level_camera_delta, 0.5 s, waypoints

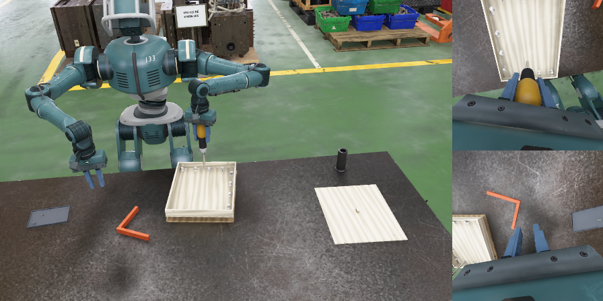R -484 836 1091, 8 100 -2, -99 8 -14, 24. L -127 805 1320, -1 100 -2, -94 -1 35, 36. Base. Camera 1035, -2 55 84, 100 4 0

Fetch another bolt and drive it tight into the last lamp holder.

R498494492503511510500 L600506538500500500464 B500500500
